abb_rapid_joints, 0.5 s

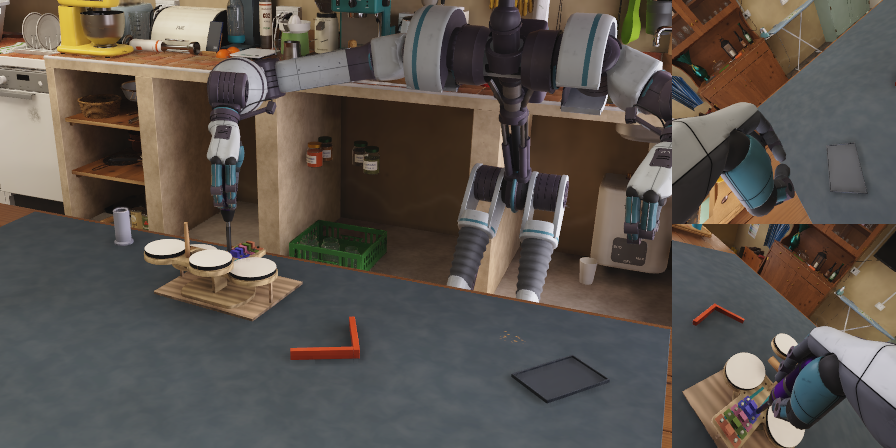R joints 39 77 -6 115 75 -59 7, 652 -455 963, 5 2 -100, 94 34 5, 24, tips 22 36 153, 34 80 154, 9 82 154. L joints 68 67 -23 115 65 -80 24, 690 400 1036, 0 0 -100, -99 17 0, 0, tips 24 -44 134, 27 -72 135, 9 -54 93. Torso joints 420. Base. Camera 2017 472 1547, -84 -41 -37, -44 90 0
T_ROB_R: MoveAbsJ [38.6,76.7,-6.0,114.7,75.4,-59.3,6.6], vmax, fine, tool0;
T_ROB_R: g_MoveTo 24.4;
T_ROB_R: Set_thumb [21.6,36.3,152.6];
T_ROB_R: Set_index [33.5,79.9,154.1];
T_ROB_R: Set_middle [9.0,82.3,153.6];
T_ROB_L: MoveAbsJ [67.5,67.1,-22.9,115.2,65.5,-79.6,23.5], vmax, fine, tool0;
T_ROB_L: g_MoveTo 0.0;
T_ROB_L: Set_thumb [24.5,-44.0,133.5];
T_ROB_L: Set_index [27.0,-72.2,135.4];
T_ROB_L: Set_middle [8.7,-54.3,92.5];
Set_torso [419.7];
Set_base [0.0,0.0,0.0];

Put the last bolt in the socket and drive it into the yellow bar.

T_ROB_R: MoveAbsJ [39.3,76.4,-6.5,115.0,74.9,-59.7,7.1], vmax, fine, tool0;
T_ROB_R: g_MoveTo 9.5;
T_ROB_R: Set_thumb [23.6,65.5,142.5];
T_ROB_R: Set_index [31.4,70.0,151.1];
T_ROB_R: Set_middle [8.5,65.2,146.6];
T_ROB_L: MoveAbsJ [67.5,67.2,-22.8,115.2,65.5,-79.6,23.5], vmax, fine, tool0;
T_ROB_L: Set_thumb [24.7,-44.4,132.8];
T_ROB_L: Set_index [27.0,-71.6,135.2];
T_ROB_L: Set_middle [8.7,-54.3,92.6];
Set_base [-0.1,0.0,0.0];
